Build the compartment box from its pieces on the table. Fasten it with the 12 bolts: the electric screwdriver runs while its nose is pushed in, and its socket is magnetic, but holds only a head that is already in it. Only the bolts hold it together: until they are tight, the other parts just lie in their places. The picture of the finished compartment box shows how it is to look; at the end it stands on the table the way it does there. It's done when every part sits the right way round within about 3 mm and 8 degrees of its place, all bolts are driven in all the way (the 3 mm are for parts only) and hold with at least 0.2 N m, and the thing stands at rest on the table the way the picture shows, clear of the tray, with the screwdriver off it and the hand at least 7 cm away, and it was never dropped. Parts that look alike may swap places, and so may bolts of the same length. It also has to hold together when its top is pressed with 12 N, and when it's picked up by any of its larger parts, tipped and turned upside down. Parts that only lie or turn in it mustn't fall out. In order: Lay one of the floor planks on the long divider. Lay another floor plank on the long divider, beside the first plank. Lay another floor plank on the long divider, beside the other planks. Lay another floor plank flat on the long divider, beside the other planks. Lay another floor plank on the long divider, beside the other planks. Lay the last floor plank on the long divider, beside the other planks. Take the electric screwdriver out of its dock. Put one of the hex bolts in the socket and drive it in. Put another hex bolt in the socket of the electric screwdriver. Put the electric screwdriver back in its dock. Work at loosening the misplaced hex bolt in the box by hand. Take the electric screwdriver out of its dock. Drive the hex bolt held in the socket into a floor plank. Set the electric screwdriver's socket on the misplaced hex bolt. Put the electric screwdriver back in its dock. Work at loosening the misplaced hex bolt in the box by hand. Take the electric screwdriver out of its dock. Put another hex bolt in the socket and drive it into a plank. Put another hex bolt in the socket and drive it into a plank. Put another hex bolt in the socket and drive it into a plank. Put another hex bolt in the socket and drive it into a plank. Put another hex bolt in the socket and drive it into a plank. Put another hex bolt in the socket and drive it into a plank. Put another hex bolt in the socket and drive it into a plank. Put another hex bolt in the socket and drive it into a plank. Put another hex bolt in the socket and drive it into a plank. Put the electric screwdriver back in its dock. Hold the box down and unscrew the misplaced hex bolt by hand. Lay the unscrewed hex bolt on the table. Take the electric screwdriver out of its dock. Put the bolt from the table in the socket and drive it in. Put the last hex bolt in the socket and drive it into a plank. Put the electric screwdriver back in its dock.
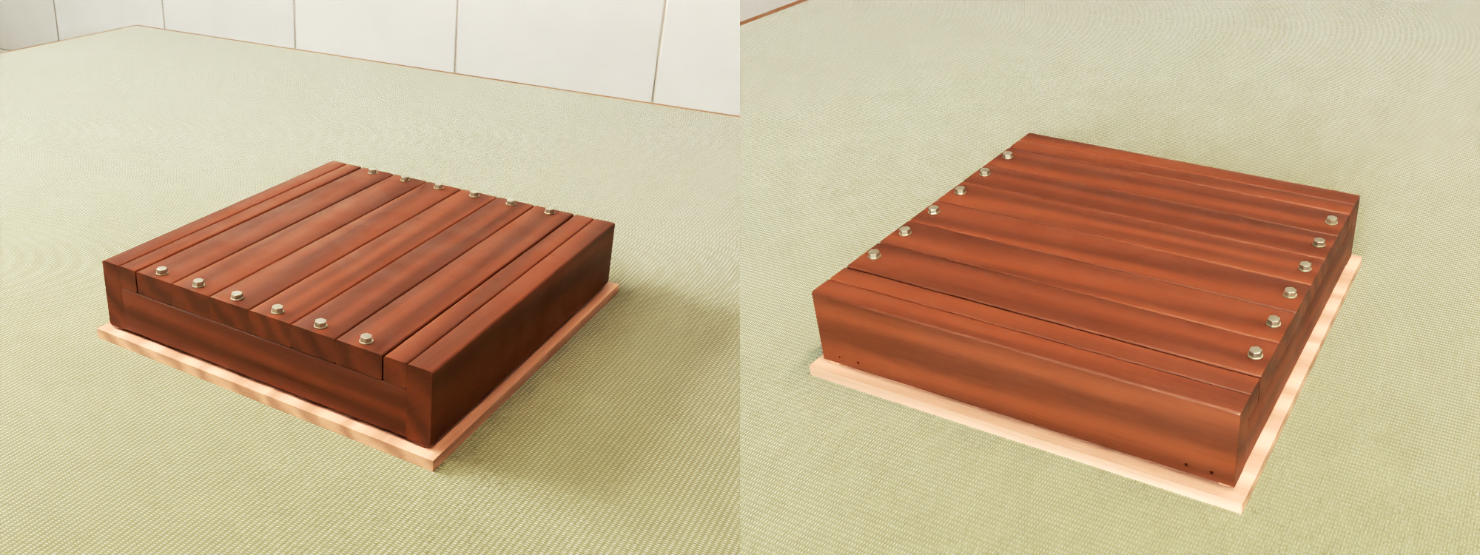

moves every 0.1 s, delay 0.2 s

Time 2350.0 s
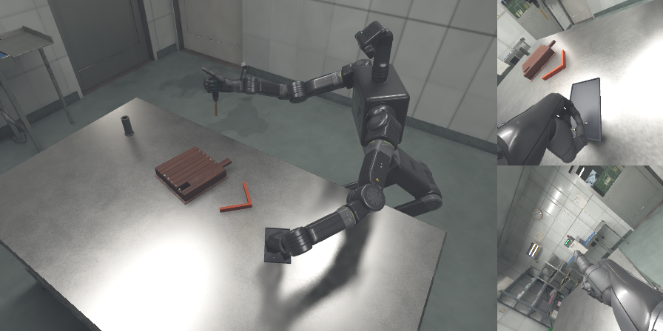C544 R447695582422496438438500578000t565595580i522542569m505541570r488539569l471546572e562728628 L528761409504600492544491411000t518460606i519448608m506456564r490458557l478459552e598715432

R512489488499494501500 L492477522506497495500
R514487486500494502500 L489481531509496494500i500504497
R515486485500494502500 L487485537511495492500
R515485485499493502500e499496504 L486488541512494491500i501504497
R515484485499492502500 L485489543512493491500
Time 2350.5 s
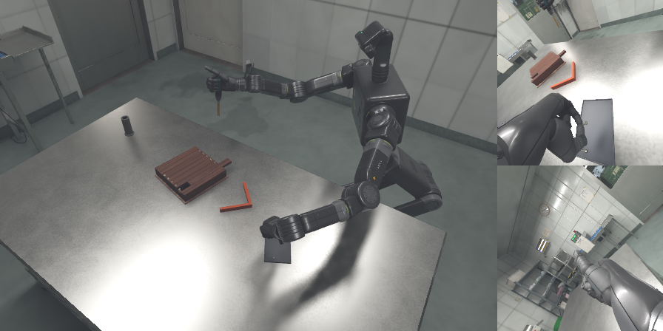C544 R453690575428493431431498572000t565595580i522542569m505541570r488539569l471546572e562728629 L524751420512599503548497412000t517460606i519448608m506456564r490458557l478459552e594713434

R516483485500492502500 L485489544512493491500
R516483484500492502500 L486489543512494491500
R515484483499492502500 L485490543513494491500
R514485483499493502500 L485491542513494491500
R515485483500493502500e497493501 L484491542513493491500
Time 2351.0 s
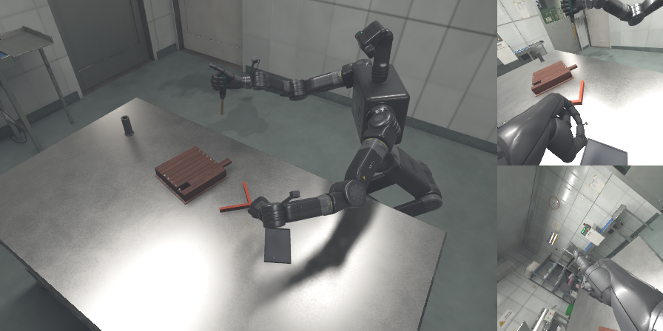C544 R461682566438489422422497562000t565595580i522542569m505541570r488539569l471546572e562727631 L516746442526593526558507419000t517460606i519448608m506456564r490458557l478459552e585716440

R515484483500492502500 L485491542512493491500
R516484484499492502500 L486490543512494491500
R515484485499492502500 L486491543512494491500e490508514
R516485485500493502500 L486490542513493491500
R516485485500493502500e497491501 L486490542513493491500
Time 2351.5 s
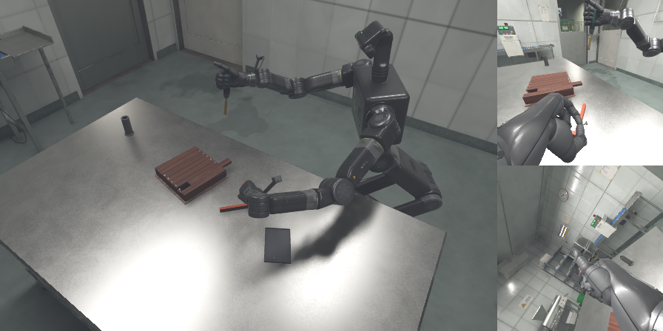C544 R468675556449486415415495552000t565595580i522542569m505541570r488539569l471546572e561724631 L508741464536579549568514428000t517460606i519448608m506456564r490458557l478459552e577721447

R516485484499492502500 L487489542513494491500
R516484485499492503500 L487489543512494491500
R516485485500493503500 L487489543512493491500
R516485485500493502500e496490500 L487490544513493491500
R516485484499492502500 L487491544513493491500
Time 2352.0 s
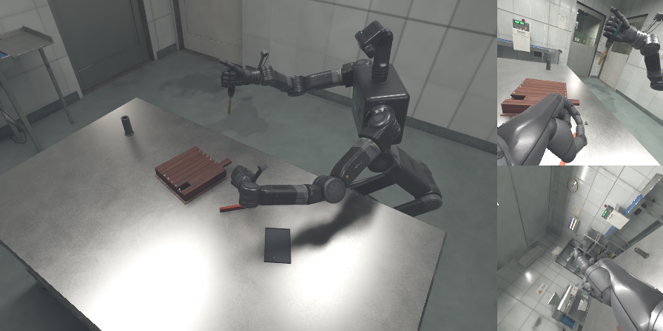C544 R476668548462482409409492540000t565595580i522542569m505541570r488539569l471546572e560721631 L500736487541559569578516440000t517460606i519448608m506456564r490458557l478459552e573726455

R515486484499492502500 L486491544513493491500
R515486485500492502500e497488499 L486491544512493491500
R516485486500493503500e497487501 L486493545512493491500
R514487488500494502500 L486492544512494492500
R512489490500494502500 L486493543512494491500
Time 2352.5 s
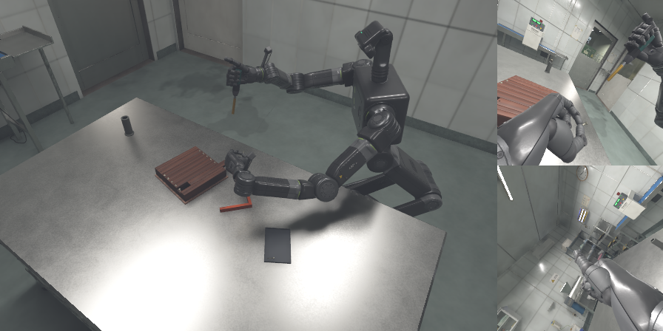C544 R484661539475480405405489528000t565595580i522542569m505541570r488539569l471546572e558717630 L492731510539535585587515454000t517460606i519448608m506456564r490458557l478459552e570734465

R510489491499494502500 L487492539512494492500
R510490491500495502500 L491493532510494493500
R510490492500496501500 L494494525507496495500
R508492494500497501500 L496495518505497497500
R506494496500497501500 L498497510503498498500
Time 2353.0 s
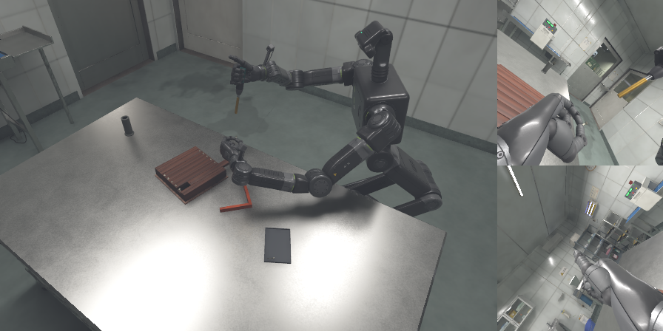C544 R490656533485478404403486518000t565595580i522542569m505541570r488539569l471546572e557712630 L484727529534511593593510465000t517460606i519448608m506456564r490458557l478459552e568740476

R505495497500498501500 L500498504
R504496498
hold
hold
R501498502 Li501505496
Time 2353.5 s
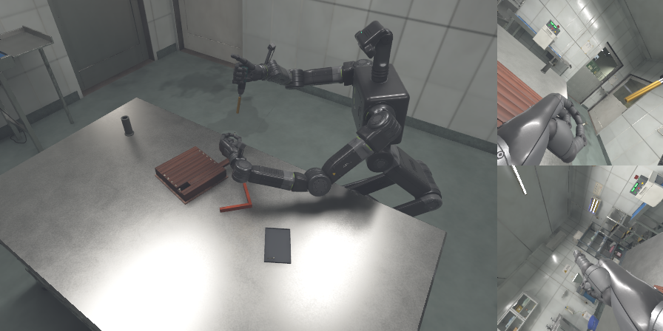C544 R492654531489477403402485515000t565595580i522542569m505541570r488539569l471546572e556711629 L483726533532507594594509467000t517460606i519448608m506456564r490458557l478459552e568742479

hold
hold
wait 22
R501502500500499500500 L501498501499501500500
R499514498500498500500 L501498502499503499500
R496527496500497500500 L501497502499505499500
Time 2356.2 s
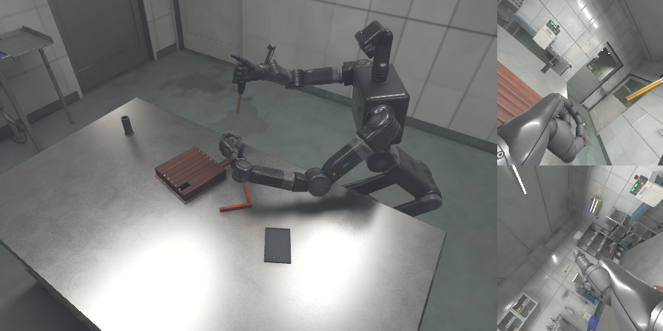C544 R492654531489477403402485515000t565595580i522542569m505541570r488539569l471546572e556711629 L483726533532507594594509467000t517460606i519448608m506456564r490458557l478459552e568742479

R495534495500496499500 L501497502499508499500
R496532495500496499500 L501495502499509498500
R498522497 L501495502499509498500
R500512498 L502495502498508498500
R501503500 L502495501498506499500
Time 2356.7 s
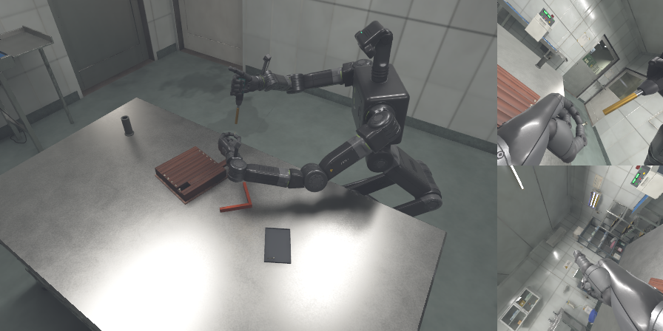C544 R490667529493477403401486510000t565595580i522542569m505541570r488539569l471546572e558717629 L483726533542508591590506458000t517460606i519448608m506456564r490458557l478459552e563736481

R502500501500500500500 L502496501499504499500
R502499501
L502498502500501500500
hold
hold
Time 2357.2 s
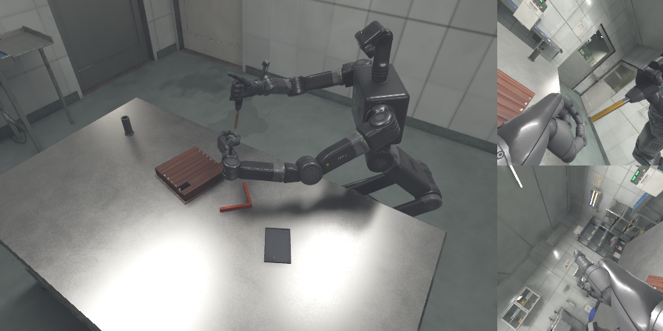C544 R489671528494477403401486509000t565595580i522542569m505541570r488539569l471546572e559720628 L484724533550508586586503449000t517460606i519448608m506456564r490458557l478459552e559729483

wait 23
L502497501
L502495501
L502493501
L502494502
L502495502
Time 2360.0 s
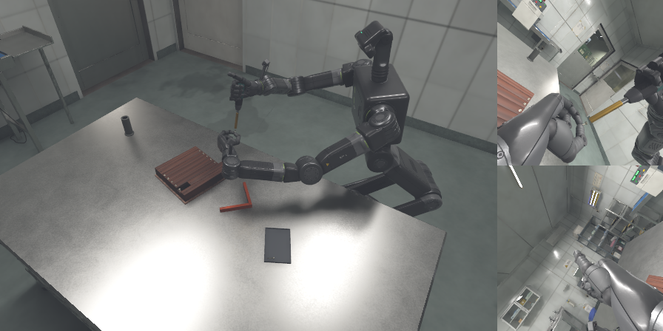C544 R489671528494477403401486509000t565595580i522542569m505541570r488539569l471546572e559720628 L484724533551508586586503449000t517460606i519448608m506456564r490458557l478459552e558729483

hold
hold
L502498501
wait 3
L502498501
L502497502
L502495503
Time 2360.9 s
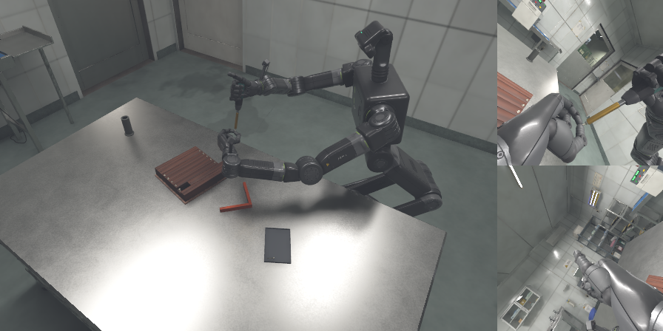C544 R489671528494477403401486509000t565595580i522542569m505541570r488539569l471546572e559720628 L484722534551508586586504449000t517460606i519448608m506456564r490458557l478459552e559729483

hold
hold
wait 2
L502500501
L501501500
L501504499
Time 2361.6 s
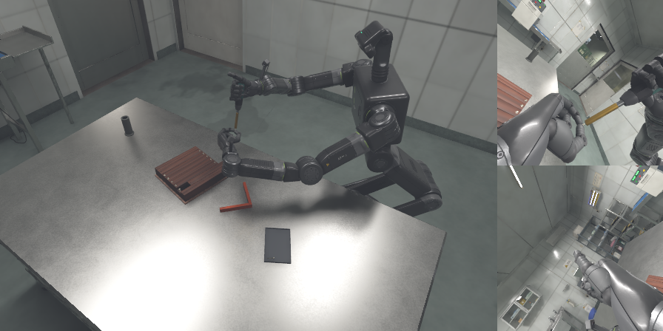C544 R489671528494477403401486509000t565595580i522542569m505541570r488539569l471546572e559720628 L484721534551508586586503449000t517460606i519448608m506456564r490458557l478459552e559729483

L501507499
L500509498
L500509498
L500507499i501504497
L501505500t500496498i500502499
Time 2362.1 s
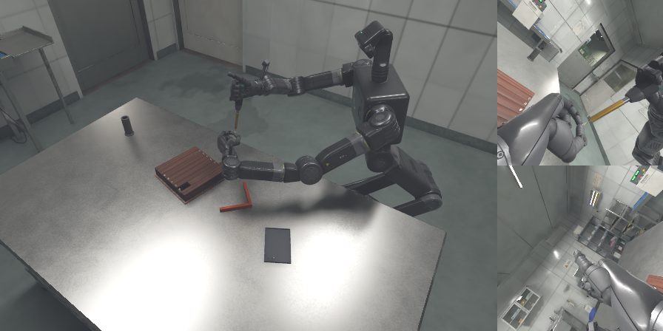C544 R489671528494476403401486509000t565595580i522542569m505541570r488539569l471546572e559720628 L484725533551508586586503449000t517460606i519449607m506456564r490458557l478459552e558729483

hold
L502499500
Lt501497498i501503499
hold
hold
hold
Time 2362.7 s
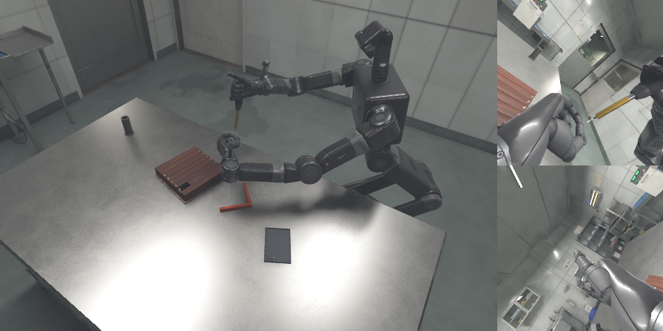C544 R489671528494477403401486509000t565595580i522542569m505541570r488539569l471546572e559720628 L484727533551508586586503449000t517459606i519449607m506456564r490458557l478459552e558729484

hold
hold
hold
hold
hold
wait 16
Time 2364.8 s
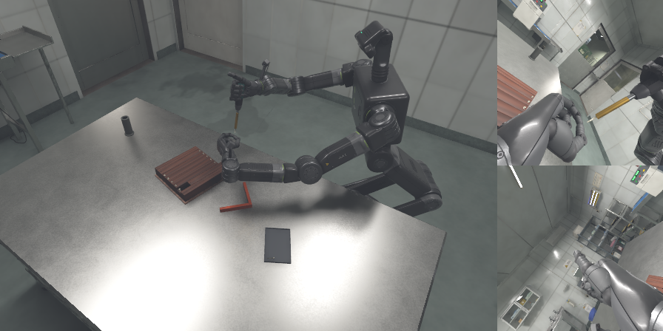C544 R489671528494477403401486509000t565595580i522542569m505541570r488539569l471546572e559720628 L484727533551508586586503449000t518459606i520449607m506456564r490458557l478459552e558729484

hold
R502496501e499495502
R502489503
R503481505
R504478505
R504481504
R504488502
hold
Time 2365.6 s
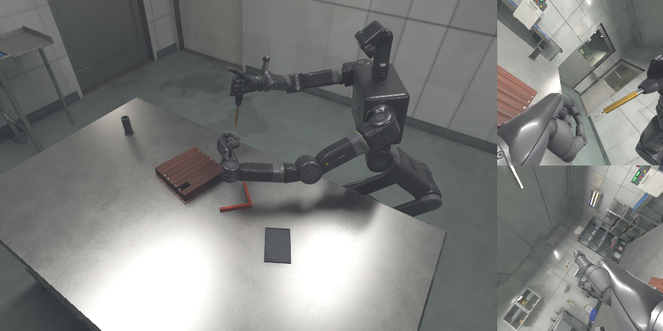C544 R490665529494477403401486510000t565595580i522542569m505541570r488539569l471546572e558715629 L484727533551508586586503449000t518459606i520449607m506456564r490458557l478459552e558729484

hold
R501498501
hold
B501498503
B505493511
B511485521
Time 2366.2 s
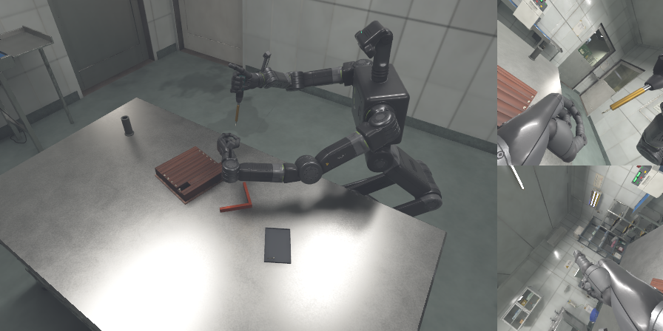C544 R490663530494477403401486509000t565595580i522542569m505541570r488539569l471546572e557714630 L484727533551508586586503449000t518459606i520449607m506456564r490458557l478459552e558729484

B516478532
B521471542
B526465551
B531460561
B534456567
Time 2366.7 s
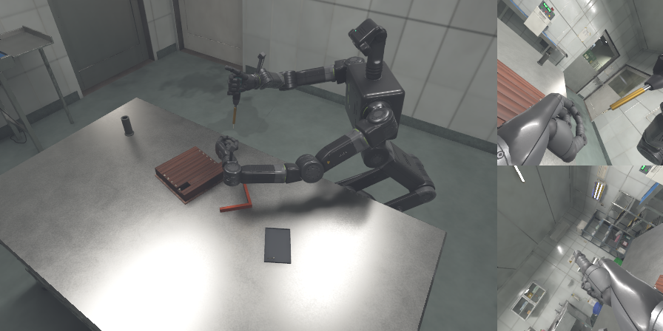C544 R488663526501477403401486502000t565595580i522542569m505541570r488539569l471546572e545714631 L481727528544508589589503455000t518459606i520449607m506456564r490458557l478459552e559729486

B537452572
B540450576
B542448579
B542447580
B542447581
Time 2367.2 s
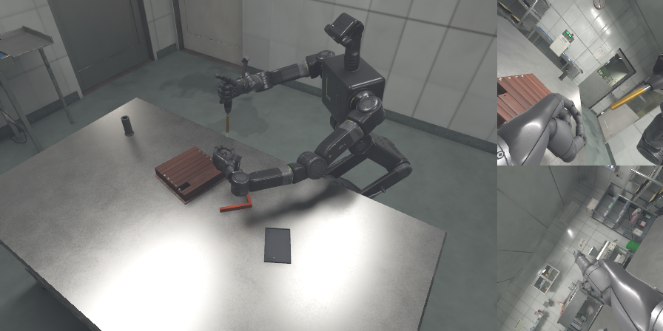C544 R483663510527477407404486475000t565595580i522542569m505541570r488539569l471546572e512714627 L476727511519508598598503481000t518459606i520449607m506456564r490458557l478459552e562729490

B540450578
B538452574
B536454569
B533458564
B528463556
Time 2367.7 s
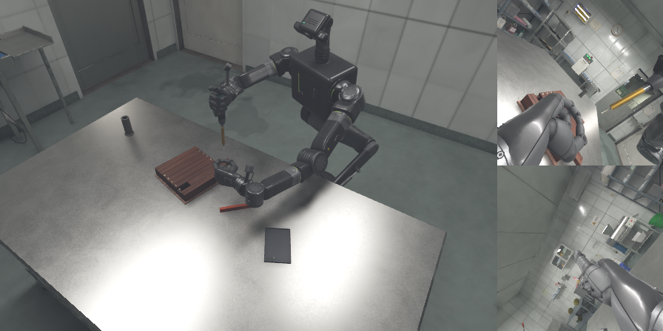C544 R482663493553476419415486449000t565595580i522542569m505541569r488539569l471546572e476714613 L475727491489508599599503510000t518459606i520449607m506456564r490458557l478459552e564729496

B523469547
B519474538
B514481527
B508488517
hold
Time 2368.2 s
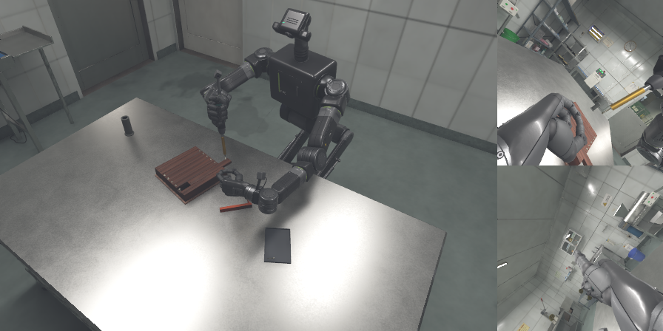C544 R484663481568476431427486433000t565595580i522542569m505541569r488539569l471546572e455714597 L477727478470508595595503530000t518459606i520449607m506456564r490458557l478459552e564729500

hold
hold
hold
hold
hold
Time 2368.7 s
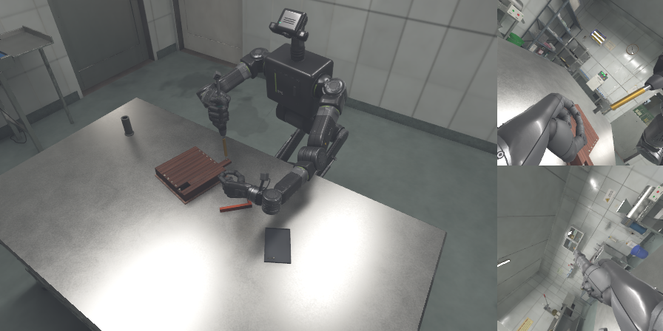C544 R486662479570477433429486431000t565595580i522542569m505541569r488539569l471546572e452714595 L479727476467508594595504533000t518459606i520449607m506456564r490458557l478459552e564729501

hold
hold
hold
hold
hold
hold
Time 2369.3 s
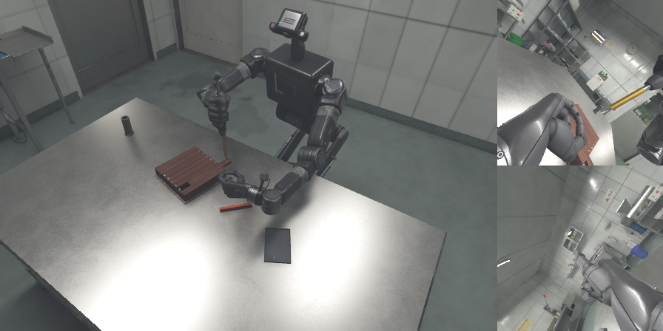C544 R485663479570477433429486431000t565595580i522542569m505541569r488539569l471546572e452714595 L478727476467508594595503532000t518459606i520449607m506456564r490458557l478459552e564729501

hold
hold
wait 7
R496500503501501500500 L503497502498499499500t500497498i500502499m500500501r500500501l500500501
R488503504501502501500 L508493502494498498500t500501499i499497500m500500504r500501502l501501503
R480507506502504501500 L514490502490497497500t500507502i499492501m500500506r500502506l500501503
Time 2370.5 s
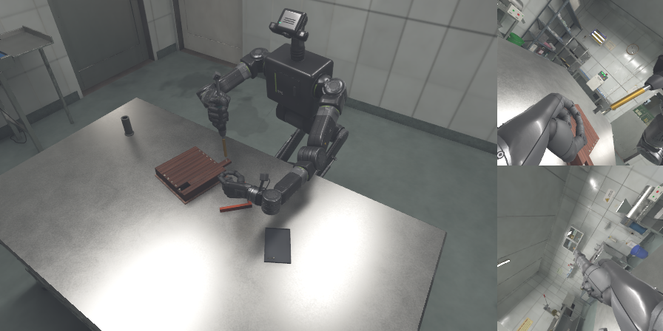C544 R485663479570477433429486431000t565595580i522542569m505541569r488539569l471546572e452714595 L478727476467508594595503533000t518459606i520449607m506456564r490458557l478459552e564729501

R474511507503506501500 L518488502487496496500t500509501i499490501m500500506r500501504l501501506
R471513507504506501500 L521487502485495496500i499492501m500500502r500503504
R467514507504507501500 L523485503483495495500i499496500m500501505r500501503l501501504
R465514508504507501500 L524485503482495495500i499499500
R464516508504507500500 L523485502482495495500m500500503l500500501
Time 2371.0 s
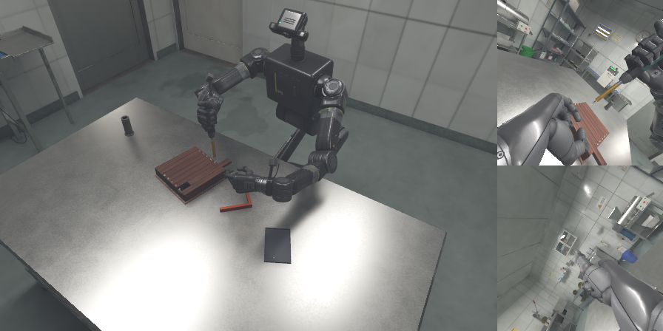C544 R474668481565480427424488436000t565595580i522542569m505541569r488539569l471546572e449715600 L485724476463527589593504537004t518467607i519439608m506456570r490460562l479460558e575733499

R465516508504507500500e492501514 L523485502483495495500r500499502
R464516507504507501500 L523486503483495495500
R463515508504508501500 L523486504483495495500
R462516508504508501500 L523485504482495495500
R463517508504508501500 L522485504482495495500
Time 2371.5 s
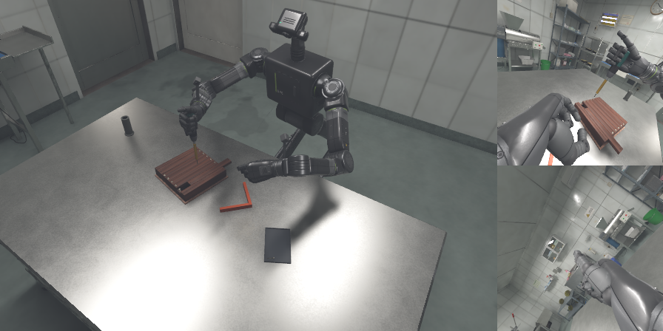C544 R453678483554487417416492446000t565595580i522542569m505541569r488539569l471546572e444717607 L499717476459559570589509545006t518468607i518438608m506457574r490460566l479461560e591732496

R462517508504507501500e493497512 L522486504482494495500
R462516509504507500500 L522486504483494494500
R461515510505508501500 L522486504483495494500
R461516509505508501500 L523486503483495495500
R462517508504507501500 L523487504483495495500
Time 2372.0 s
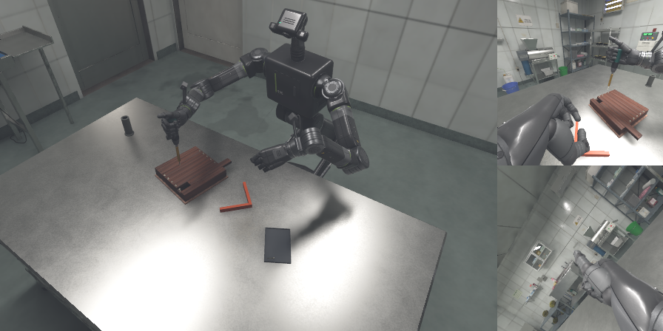C544 R433687487543493410410495458000t565595580i522542569m505541569r488539569l471546572e441717613 L510711476460581543585515550006t518468607i518438608m506457574r490460566l479461560e604726494

R464517506504507500500 L523487504482495495500
R469517506504506500500e499497502 L522487503482495494500
R476517505503505501500 L522487503483495494500
R481516505502504501500 L522487504483495495500
R487514503502503500500 L521488505484495495500
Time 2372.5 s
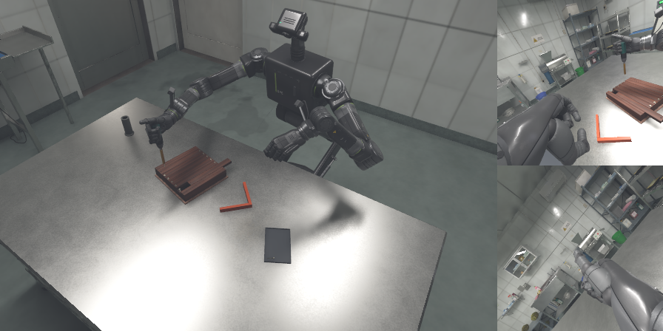C544 R414697489532500405405497468000t565595580i522542569m505541569r488539569l471546572e440717616 L522705476466593511582523552006t518468607i518438608m506457574r490460566l479461560e616719494

R493511502 L519489504486495496500
R498509501501501500500 L514491504489497496500
R499506502 L509494503492498497500
R500503501 L505496502495499498500
hold
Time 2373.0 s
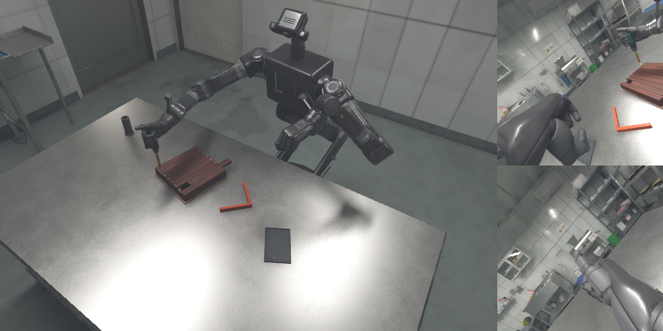C544 R409704490528501404404497472000t565595580i522542569m505541569r488539569l471546572e441719616 L532700476474595486580530552006t518468607i518438608m506457574r490460566l479461560e624712495

L501498502499500500500
R500498502
hold
L500499501
hold
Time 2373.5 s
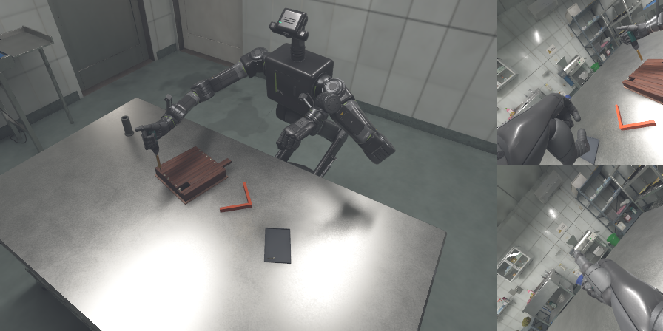C544 R409705490528501404404497472000t565595580i522542569m505541569r488539569l471546572e441720616 L533700476475595482580531551006t518468607i518438608m506457574r490460566l479461560e625711495

hold
hold
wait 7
R499498503499500500500
R498498504499500499500
R497498506499500498500
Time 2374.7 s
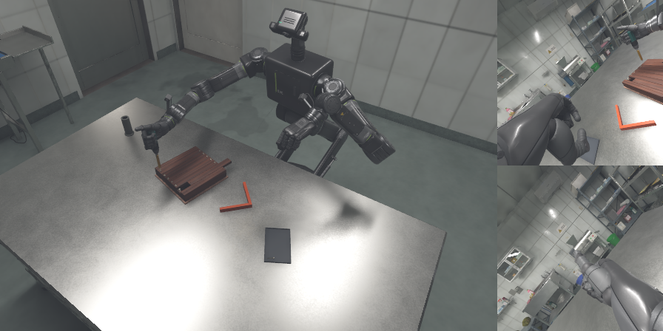C544 R409705490528501404404497472000t565595580i522542569m505541569r488539569l471546572e441720616 L533700476475595482580531551006t518468607i518438608m506457574r490460566l479461560e625712495

R497498507498500498500
R496498507498500498500
R496499506498500498500
R497498506
R499501505499500499500
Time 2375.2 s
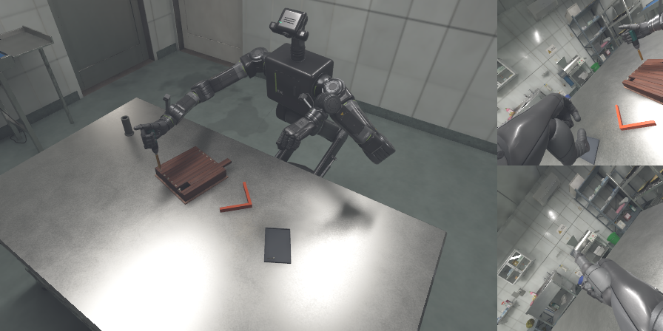C544 R407705492528497404404499472000t565595580i522542569m505541569r488539569l471546572e441721618 L533700476475595482580531551006t518468607i518438608m506457574r490460566l479461560e625712495

hold
R501500501
R500498501
hold
hold
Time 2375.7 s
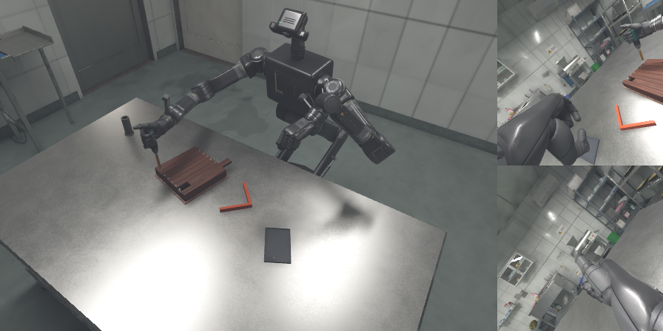C544 R406705493528495404404500472000t565595580i522542569m505541569r488539569l471546572e441723619 L533700476475595482580531551006t518468607i518438608m506457574r490460566l479461560e625712495

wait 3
R501501502
R501503502
R501503501
hold
hold
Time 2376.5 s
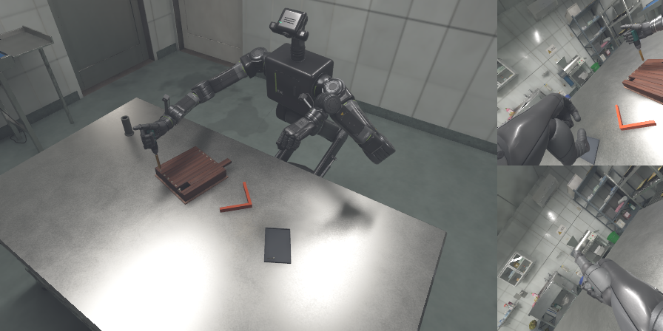C544 R406706493528495404404500472000t565595580i522542569m505541569r488539569l471546572e441723619 L533700476475595482580531551006t518468607i518438608m506457574r490460566l479461560e625712495

hold
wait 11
R501500502
R501502501
R501503501
R500503501
